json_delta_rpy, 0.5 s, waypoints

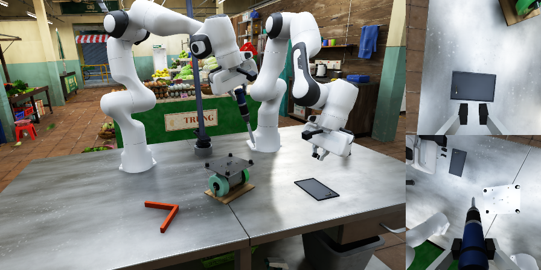R 409 49 384, 2 29 -96, 31 -91 -27, 31. L 544 307 150, -1 -34 -94, -99 -11 5, 15. Camera 1300 -319 541, -92 23 -31, 25 97 -5

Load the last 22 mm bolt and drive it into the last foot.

{"right": {"position": {"x": -55.2, "y": -18.7, "z": -12.7}, "rotation": {"roll": -15.5, "pitch": 0.7, "yaw": -0.3}, "grip": 0.00}, "left": {"position": {"x": 43.9, "y": 31.0, "z": -83.0}, "rotation": {"roll": 18.5, "pitch": -0.3, "yaw": 4.9}}}
